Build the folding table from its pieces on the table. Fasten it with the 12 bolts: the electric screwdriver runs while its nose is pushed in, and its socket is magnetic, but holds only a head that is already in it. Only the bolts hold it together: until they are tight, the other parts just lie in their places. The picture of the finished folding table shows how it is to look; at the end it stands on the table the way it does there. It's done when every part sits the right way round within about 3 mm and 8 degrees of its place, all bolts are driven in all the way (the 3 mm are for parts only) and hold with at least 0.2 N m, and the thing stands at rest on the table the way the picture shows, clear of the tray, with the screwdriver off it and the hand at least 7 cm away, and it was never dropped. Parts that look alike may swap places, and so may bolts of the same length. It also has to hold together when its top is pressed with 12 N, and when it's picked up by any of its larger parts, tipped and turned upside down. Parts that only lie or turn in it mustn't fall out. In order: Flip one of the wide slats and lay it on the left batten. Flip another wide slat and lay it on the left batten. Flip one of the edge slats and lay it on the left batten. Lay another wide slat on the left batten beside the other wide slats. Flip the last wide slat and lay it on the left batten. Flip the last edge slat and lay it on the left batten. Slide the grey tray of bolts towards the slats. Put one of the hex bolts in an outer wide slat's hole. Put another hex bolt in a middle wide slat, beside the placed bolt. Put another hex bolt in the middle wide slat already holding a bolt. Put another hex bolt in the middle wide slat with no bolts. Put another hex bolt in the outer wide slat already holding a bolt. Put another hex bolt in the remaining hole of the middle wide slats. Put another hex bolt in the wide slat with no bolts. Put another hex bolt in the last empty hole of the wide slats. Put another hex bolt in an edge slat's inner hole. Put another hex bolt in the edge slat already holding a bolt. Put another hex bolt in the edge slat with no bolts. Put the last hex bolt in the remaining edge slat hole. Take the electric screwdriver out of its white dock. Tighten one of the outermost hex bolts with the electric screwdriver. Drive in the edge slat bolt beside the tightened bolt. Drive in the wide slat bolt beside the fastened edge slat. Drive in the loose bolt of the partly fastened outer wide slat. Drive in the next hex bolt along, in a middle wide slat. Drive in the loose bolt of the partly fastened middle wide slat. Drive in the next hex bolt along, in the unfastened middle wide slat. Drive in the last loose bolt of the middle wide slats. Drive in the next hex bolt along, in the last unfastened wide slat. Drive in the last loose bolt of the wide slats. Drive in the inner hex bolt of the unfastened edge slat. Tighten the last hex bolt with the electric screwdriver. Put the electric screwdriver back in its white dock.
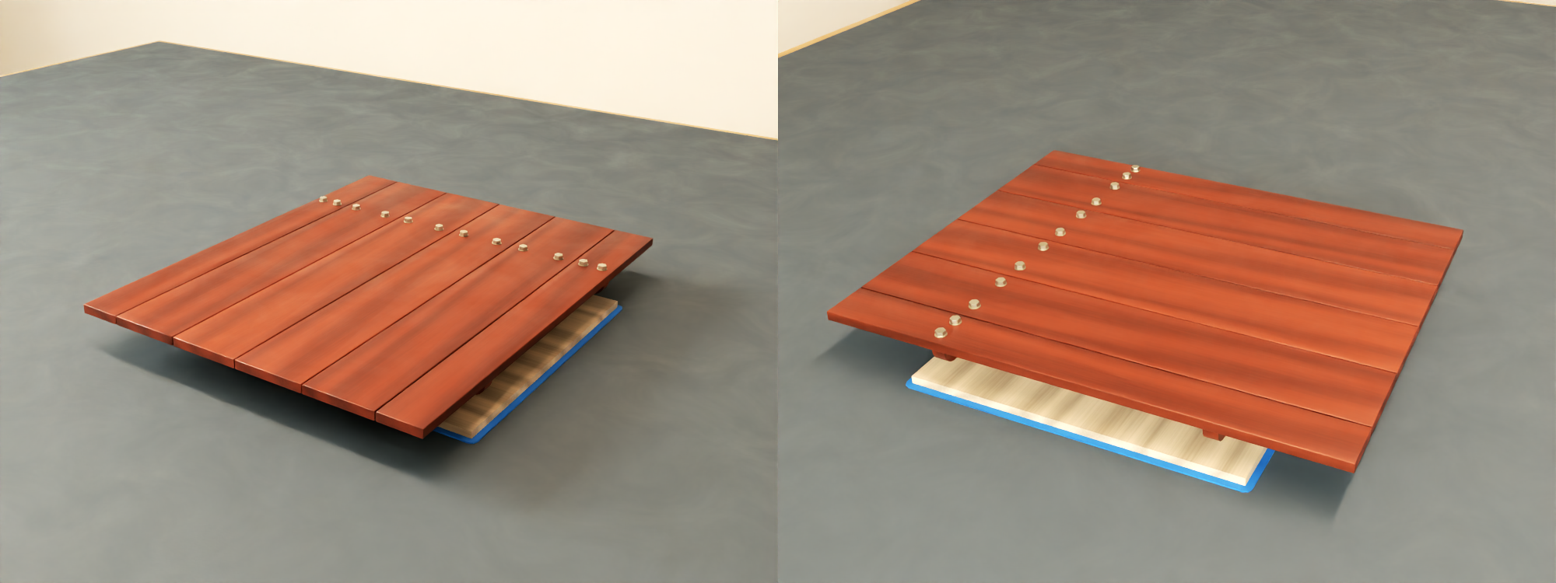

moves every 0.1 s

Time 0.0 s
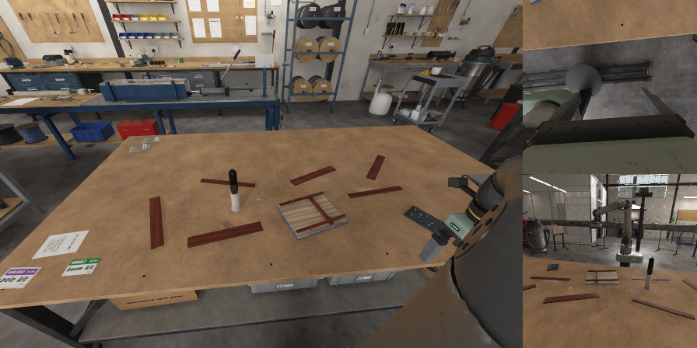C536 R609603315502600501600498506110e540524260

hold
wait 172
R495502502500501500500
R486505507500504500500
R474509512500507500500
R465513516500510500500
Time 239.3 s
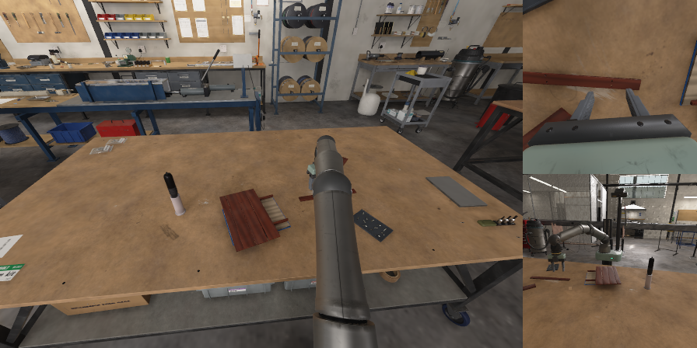C536 R567652432499600500405499467058e543584347

B499461500
B500471500
B500481500
B500491500
hold
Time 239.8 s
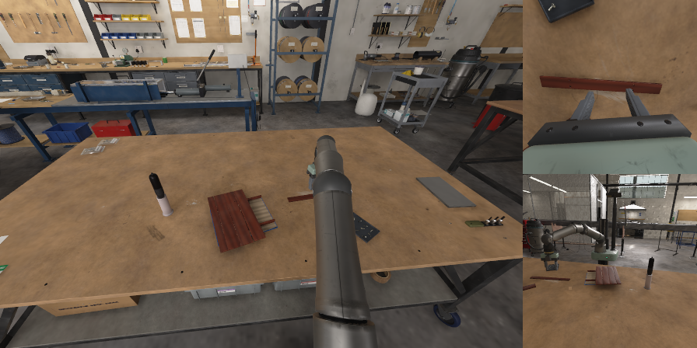C536 R567652432499600500405499467058e545584347

hold
hold
hold
hold
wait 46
R501499496498495499506
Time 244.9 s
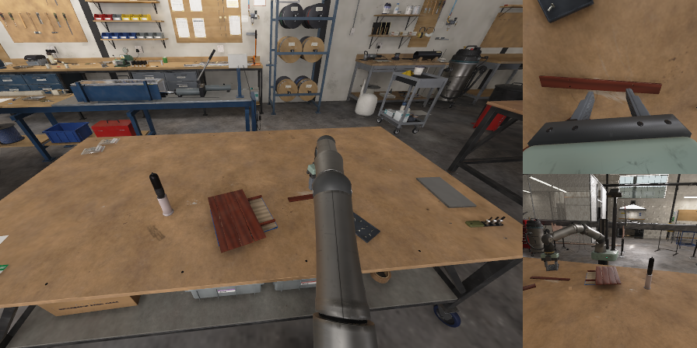C536 R568652432499600500405499467058e545584347

R502498490496486498500
R504496483493476496500
R505495477491468494500
R506494478490463492500
R506493483491460490500
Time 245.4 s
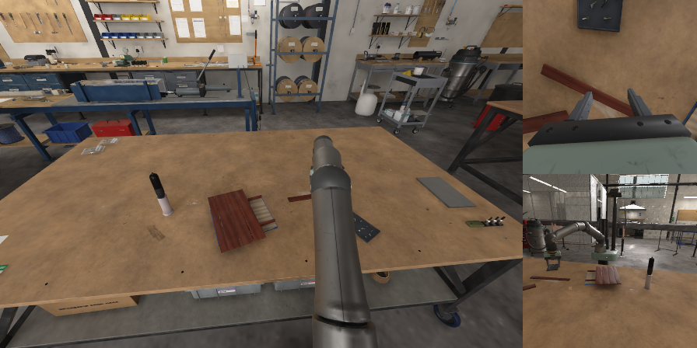C536 R570650424512599489432500427064e542578345

R507495492493460488500
R508496501495460487500
R508496512496460487500
R509496525498461486500
R509498536501464487500
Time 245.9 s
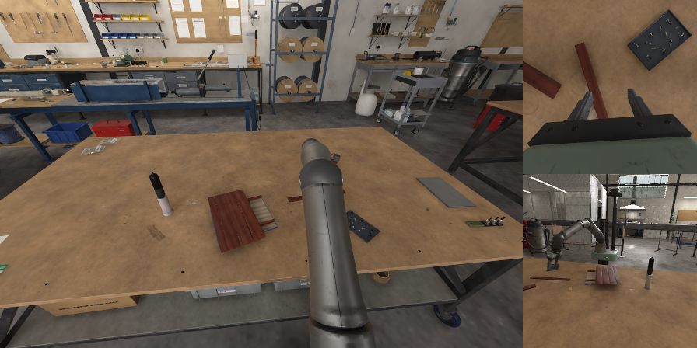C536 R573647426539592498494501400064e534572342

R509499542502467489500
R510498546503471491500
R509499548505474492500
R508500549506475493500
R508502548506475493500
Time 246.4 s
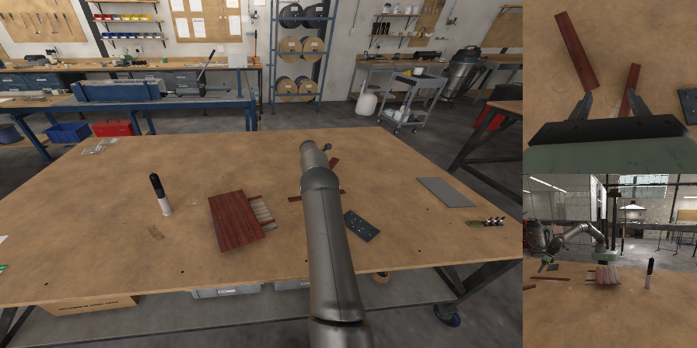C536 R578646452548581532554501416064e537582347

R507510543505478495500
R506521536505482496500
R505530526505487497500
R502534516503492499500
R501532509502496500500
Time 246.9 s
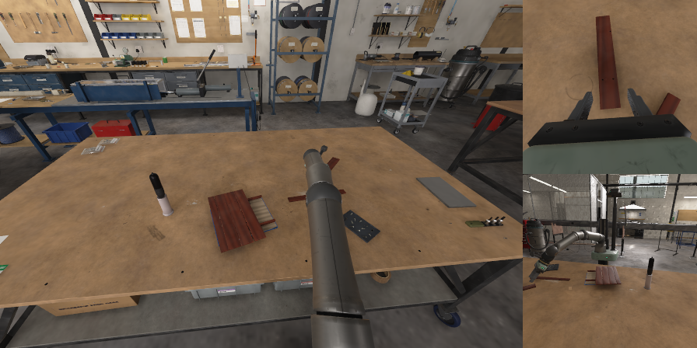C536 R580658468542575551577501436064e544599352

R501528504
R500519501
R500510500
R500504500
hold
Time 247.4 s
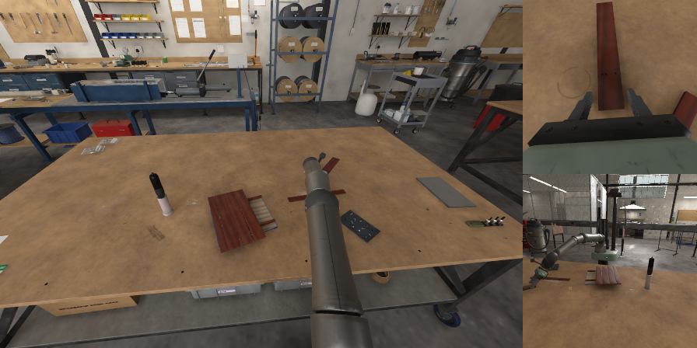C536 R580667469541575553578502437064e544605353

hold
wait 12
R500500500500500500460
R500500500500500500460
R500500500500500500460
R500500500500500500490
